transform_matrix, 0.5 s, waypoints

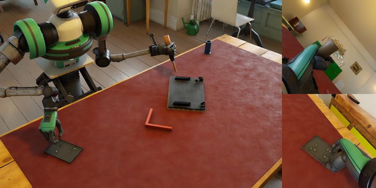R 451 -309 796, 18 14 -97, 57 -82 -2, 6, tips 17 32 107, 18 62 108, 6 43 74, -10 41 66, -21 39 60. L 391 441 984, 66 -70 28, -62 -71 -32, 0, tips 14 -48 121, 23 -43 123, 5 -46 123, -9 -34 65, -21 -36 66. Base. Camera 1409 -653 1720, -62 54 -58, 66 75 0
right matrix: 0.801 0.572 0.177 0.451 0.555 -0.820 0.142 -0.309 0.227 -0.015 -0.974 0.796; gripper: 0.006; thumb: 0.017 0.032 0.107; index: 0.018 0.062 0.108; middle: 0.006 0.043 0.074; ring: -0.010 0.041 0.066; little: -0.021 0.039 0.060
left matrix: -0.427 -0.623 0.656 0.391 -0.034 -0.714 -0.700 0.441 0.904 -0.321 0.284 0.984; gripper: 0.000; thumb: 0.014 -0.048 0.121; index: 0.023 -0.043 0.123; middle: 0.005 -0.046 0.123; ring: -0.009 -0.034 0.065; little: -0.021 -0.036 0.066
base: 0.000 0.000 0.000

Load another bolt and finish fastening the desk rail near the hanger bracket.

right matrix: 0.813 0.551 0.186 0.450 0.535 -0.834 0.132 -0.310 0.228 -0.008 -0.974 0.759; thumb: 0.018 0.032 0.107; index: 0.018 0.063 0.108
left matrix: -0.424 -0.624 0.657 0.391 -0.038 -0.712 -0.701 0.441 0.905 -0.322 0.278 0.985; thumb: 0.013 -0.066 0.112; index: 0.018 -0.031 0.117; middle: 0.005 -0.034 0.115; ring: -0.009 -0.037 0.060; little: -0.021 -0.039 0.059
